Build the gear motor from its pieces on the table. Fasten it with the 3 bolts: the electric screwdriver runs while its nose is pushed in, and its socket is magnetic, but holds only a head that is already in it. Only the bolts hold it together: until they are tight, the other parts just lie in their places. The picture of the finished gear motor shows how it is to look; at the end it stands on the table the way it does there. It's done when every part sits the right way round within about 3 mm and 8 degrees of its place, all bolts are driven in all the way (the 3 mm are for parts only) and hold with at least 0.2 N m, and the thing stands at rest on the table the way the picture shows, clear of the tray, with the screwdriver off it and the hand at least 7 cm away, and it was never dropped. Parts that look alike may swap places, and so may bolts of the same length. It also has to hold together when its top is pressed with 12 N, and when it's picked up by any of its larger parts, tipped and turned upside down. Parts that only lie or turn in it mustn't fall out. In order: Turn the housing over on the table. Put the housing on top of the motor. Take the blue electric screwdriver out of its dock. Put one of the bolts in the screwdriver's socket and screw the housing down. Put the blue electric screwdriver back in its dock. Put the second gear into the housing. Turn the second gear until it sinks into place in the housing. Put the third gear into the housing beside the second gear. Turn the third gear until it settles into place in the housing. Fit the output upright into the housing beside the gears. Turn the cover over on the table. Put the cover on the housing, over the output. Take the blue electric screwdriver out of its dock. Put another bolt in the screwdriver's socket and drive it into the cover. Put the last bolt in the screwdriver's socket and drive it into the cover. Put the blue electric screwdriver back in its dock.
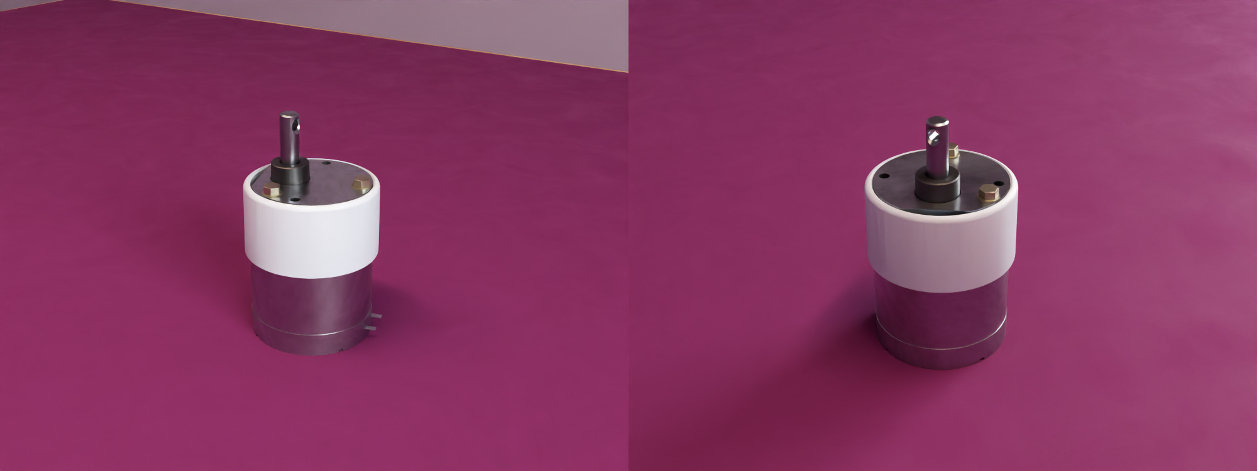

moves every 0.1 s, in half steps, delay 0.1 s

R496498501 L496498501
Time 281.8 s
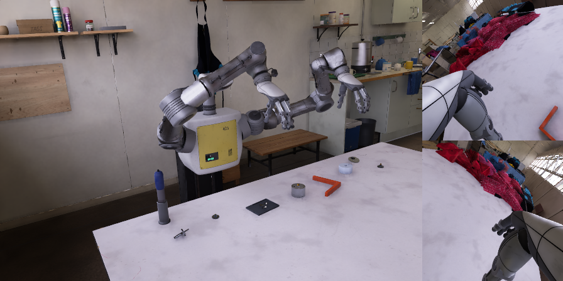C517 R555574534501600500548500413104t509490633i525612635m507613635r489613631e467554527 L642578592501600499452501588104t509510633i525388635m507387635r489387631e640586681

hold
hold
hold
L498498501
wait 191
R498494501 L496492501
R498486501 L496484501e502488496
R497474503 L497474503e502476499
R496464501 L497462503e500466500
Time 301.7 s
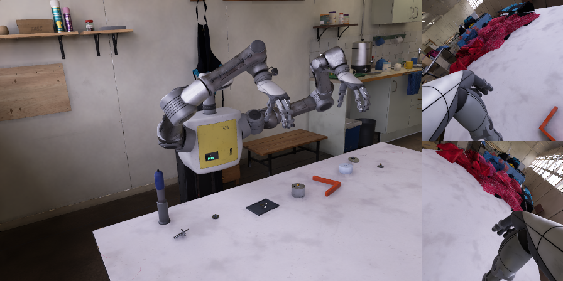C517 R555572534501600500549500413104t509490633i525612635m507613635r489613631e467553527 L642576592501600499452501588104t509510633i525388635m507387635r489387631e641585681

R496456501e502462499 L497456503e500460497
R497446500e502450499 L497446500e502450496
R496438501e503440497 L497438500e502440496
R497434503e503434495 L496430501e503434497
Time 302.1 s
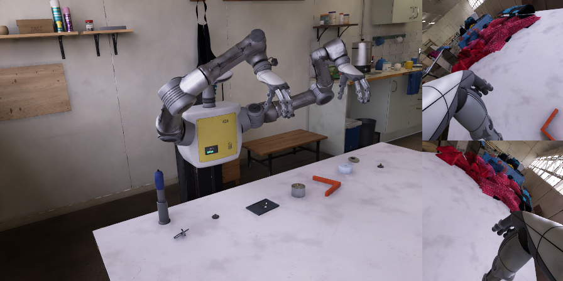C517 R555563534501600500548500413104t509490633i525612635m507613635r489613631e467544527 L642567592501600499452501588104t509510633i525388635m507387635r489387631e640576681

R497428503e503428495 L497426503e503430497
R497422503e505422491 L497422503e506426498
R496420501e506418485 L496422501e509424498
R497422500e505414481 L496422501e510422500
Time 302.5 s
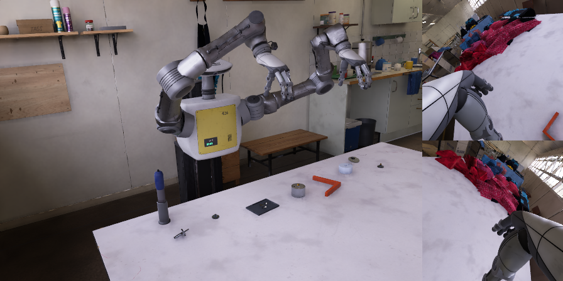C517 R555547534501600500549500413104t509490633i525612635m507613635r489613631e467531529 L642552592501600500452501588104t509510633i525388635m507387635r489387631e639562681

R497422500e506410475 L497422500e513422500
R496426501e506410469 L498424501e516424500
R497430503e507412464 L497428503e518428501
R498436501e507414458 L496434501e522432502
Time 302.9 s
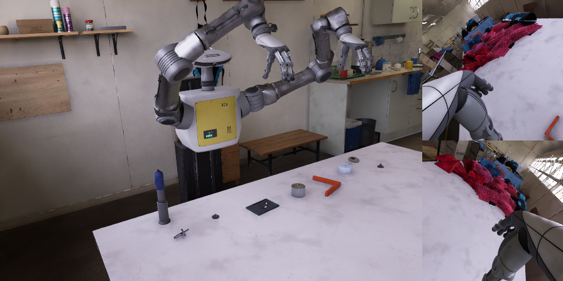C517 R555532534502600500549500413104t509490633i525612635m507613635r489613631e466516532 L642536592500600500452501588104t509510633i525388635m507387635r489387631e638546680

R498440501e509418454 L496442501e524438501
R496450501e510424451 L497450500e525446503
R496460501e508432450 L496458501e525454503
R497470503e508442450 L496468501e525464503
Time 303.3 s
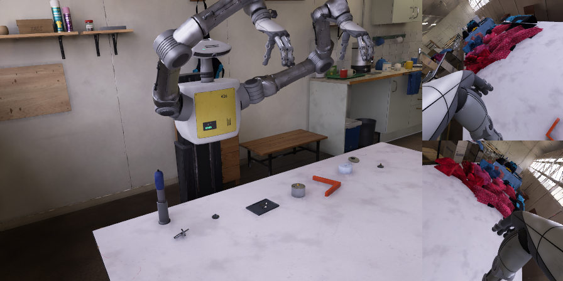C517 R555521534502600500549500413104t509490633i525612635m507613635r489613631e466505533 L642525592501600499452501588104t509510633i525388635m507387635r489387631e637535680

R497480503e509454454 L496480501e524476501
R498490501e509468457 Le523488500
R497496500e507478464 Le519496498
Re506486472 L498498501
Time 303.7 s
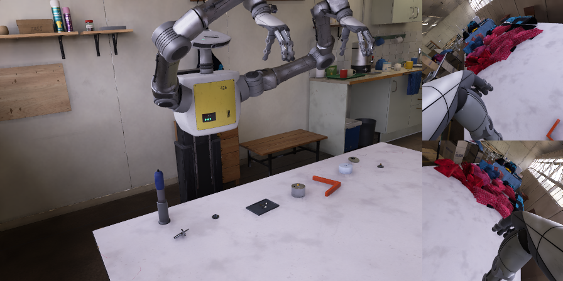C517 R555517534502600500549499413104t509490633i525612635m507613635r489613631e466499530 L642521592501600499452501588104t509510633i525388635m507387635r489387631e639530681

Le510500497
hold
hold
hold
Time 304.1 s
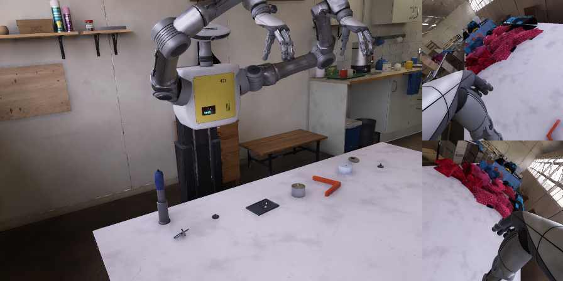C517 R555518534502600500548499413104t509490633i525612635m507613635r489613631e466496527 L642522592501600499452501588104t509510633i525388635m507387635r489387631e640529682

hold
hold
hold
hold
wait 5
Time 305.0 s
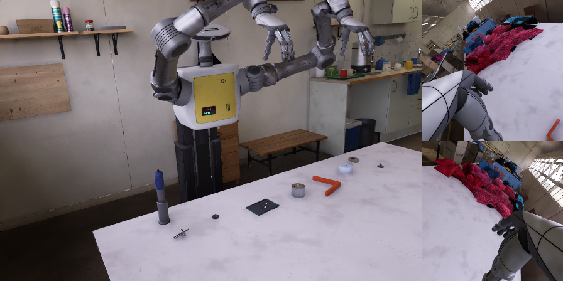C517 R555517534501600500548500413104t509490633i525612635m507613635r489613631e467496527 L642521592501600499452501588104t509510633i525388635m507387635r489387631e640529681

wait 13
B496502500
B484507499
B469514498
B457519498
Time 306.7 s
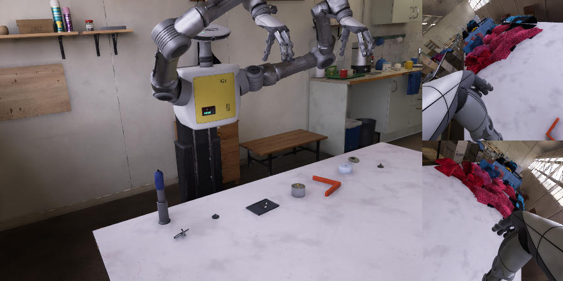C517 R555518536501600501548500412104t509490633i525612635m507613635r489613631e466496530 L642522594500600500453500588104t509510633i525388635m507387635r489387631e640529684

B451522498
B451523498
B456520497
B468515498
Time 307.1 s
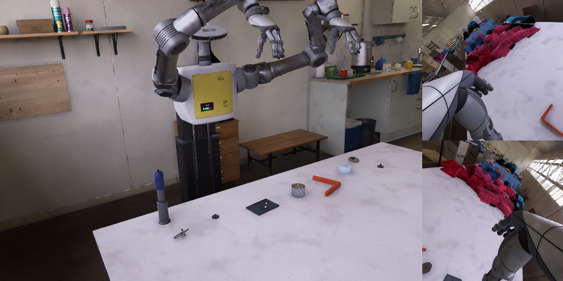C517 R552516561502600500548499412104t509490633i525612635m507613635r489613631e464496551 L639521619501600499453502588104t509510633i525388635m507387635r489387631e639529704

B483508499
hold
hold
hold
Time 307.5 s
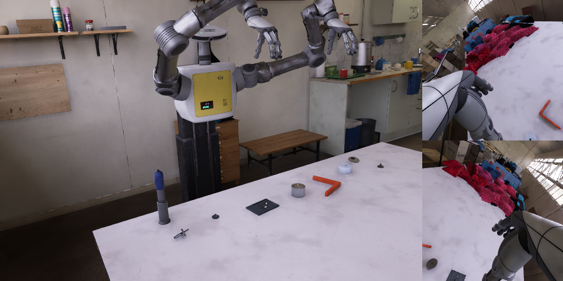C517 R552518565501600500547500412104t509490633i525612635m507613635r489613631e463497560 L639522623501600499453501588104t509510633i525388635m507387635r489387631e639529711

hold
hold
hold
hold
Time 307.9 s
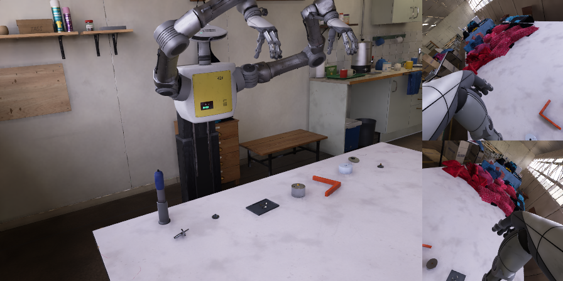C517 R552517566502600500548499412104t509490633i525612635m507613635r489613631e463496560 L639521624501600499453501588104t509510633i525388635m507387635r489387631e639529713

hold
hold
hold
hold
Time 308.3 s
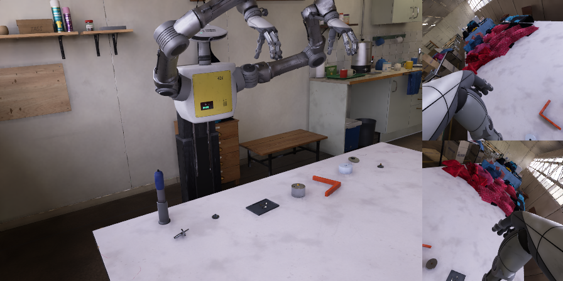C517 R552518565501600500547500412104t509490633i525612635m507613635r489613631e463497560 L639522623501600499453501588104t509510633i525388635m507387635r489387631e639529712

hold
hold
hold
hold
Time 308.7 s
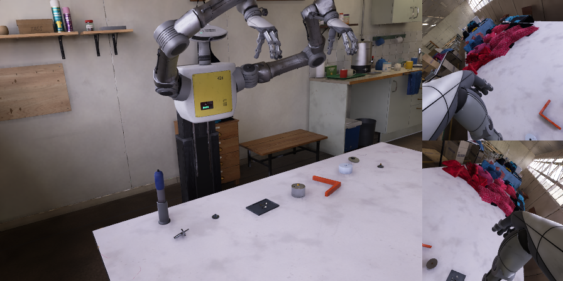C517 R552517566501600500548500412104t509490633i525612635m507613635r489613631e463496560 L639521623501600499453501588104t509510633i525388635m507387635r489387631e639529712

hold
hold
hold
hold
hold
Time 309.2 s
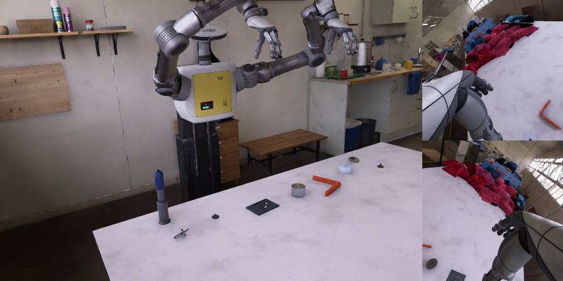C517 R552517566501600500548500412104t509490633i525612635m507613635r489613631e463496560 L639521623501600499453501588104t509510633i525388635m507387635r489387631e639529712

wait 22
R497500503502500499500
R504504505506500495500
R513510513511502488500e501510494
R523518520519502482500e499514493
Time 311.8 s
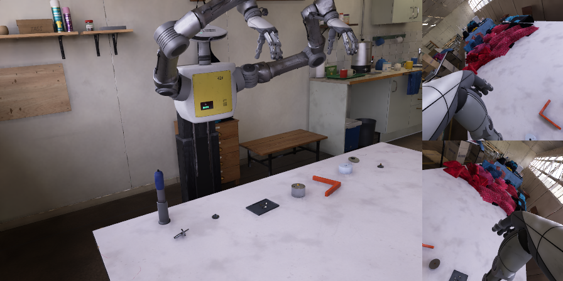C517 R553518566504600503547501412104t509490633i525612635m507613635r489613631e463497560 L639521623501600499453501588104t509510633i525388635m507387635r489387631e639529712

R531522529528504475500e497520490
R539524536537508470500e496528483
R544524545549512466500e495534481
R548520554561516461500e492538478
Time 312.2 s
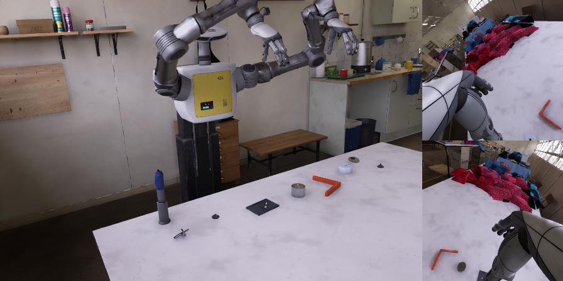C517 R562523574522595524545512411104t509490633i525612635m506613635r489613631e462500558 L639521623501600499453501588104t509510633i525388635m507387635r489387631e639529712

R549512558574522458500e488546476
R549498558587528458500e486550476
R547484552601532460500e484556474
R544468542613538465500e483560475
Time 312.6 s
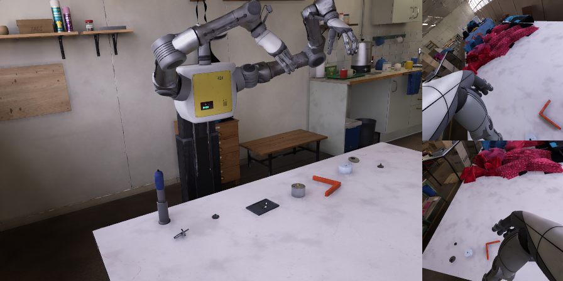C517 R574524588552560561539547421104t509490633i525612635m506613635r489613631e460508554 L639521623501600499453501588104t509510633i525388635m507387635r489387631e639529712

R540456521627544470500e483564475
R535450492638550477500e480570475
R530448458647552482500e476570476
R523458423655554486500e474574480
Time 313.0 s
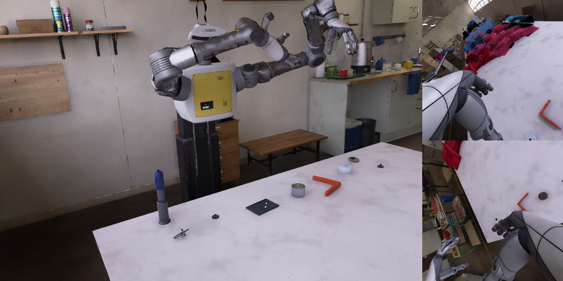C517 R584512591579487561534591475104t509490633i525612635m506613635r489613631e457519549 L639521623501600499453501588104t509510633i525388635m507387635r489387631e639529712

R513474389661554489500
R505500360665554491500
R495532337666554492500
R482570327665554491500
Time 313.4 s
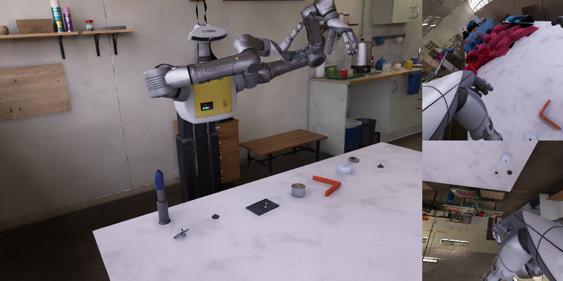C517 R588506564586452485547565559104t509490633i525612635m506613635r489613631e451533546 L639521623501600499453501588104t509510633i525388635m507387635r489387631e639530712

R466604327661556489500
R452634336654560487500
R439658351642564486500e473566498
R427674371631566484500e473562501
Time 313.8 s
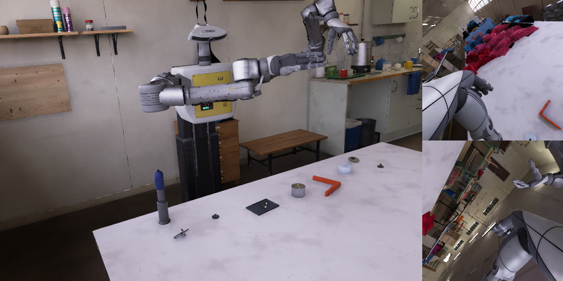C517 R581530526564504423576482563104t509490633i525612635m506613635r489613631e444545544 L639521623501600499453501588104t509510633i525388635m507387635r489387631e639530712

R416678396618568484500e474556503
R409676422607568486500e477550503
R406668444592568490500e481542505
R409654463578566491500e484536505
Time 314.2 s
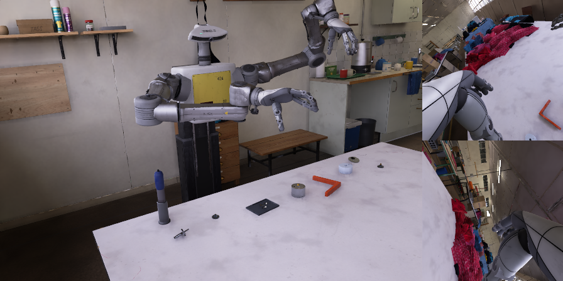C517 R563569505532564430585448492104t509490633i525612635m506613635r489613631e438557545 L639522623501600499453501588104t509510633i525388635m507387635r489387631e639529712

R413634478562562494500e487530506
R420616490552554497500e488528504
R432590498540544499500e493520503
R444572501530536502500
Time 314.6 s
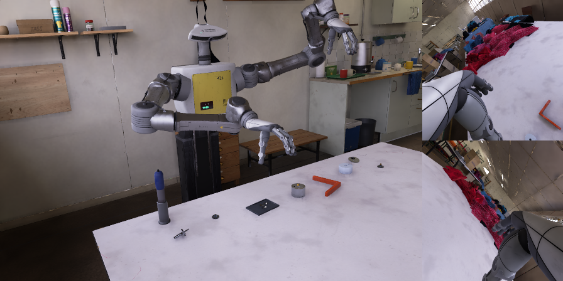C517 R546597502512588455569460439104t509490633i525612635m506613635r489613631e434564546 L639521623501600499453501588104t509510633i525388635m507387635r489387631e639529713

R460546501520526502500e500510503
R476526502510514502500
R488508502503506500500
hold
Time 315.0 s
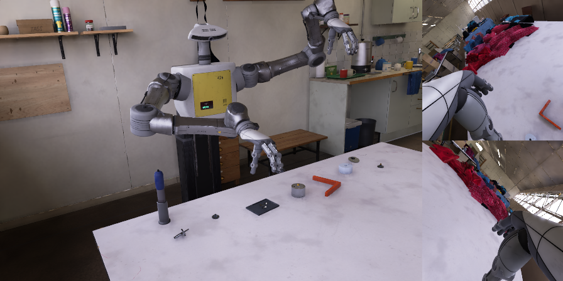C517 R539606502505593464558468425104t509490633i525612635m506613635r489613631e432566546 L639521623501600499453501588104t509510633i525388635m507387635r489387631e639529713

hold
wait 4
R497498503 L497500503
R503502510501500502500 L498508501500502500500
R509508521503498500500 L501522502500504500500t500499500r500501500
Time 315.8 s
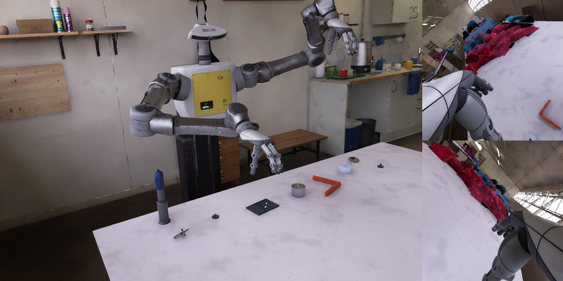C517 R539606502505593464558468425104t509490633i525612635m506613635r489613631e432567546 L639522623501600499453501588104t509510633i525388635m507387635r489387631e639529713

R523516538506496501500 L507544502500508500500i500501500m500501500
R535524554508494501500e533512499 L511564501500512500500i500502500m500502500r500502500
R547534568513492503500 L513582500500514500500r500501500
R552538574514492502500 L516594497500516500500t500499500i500501500m500502500r500501500
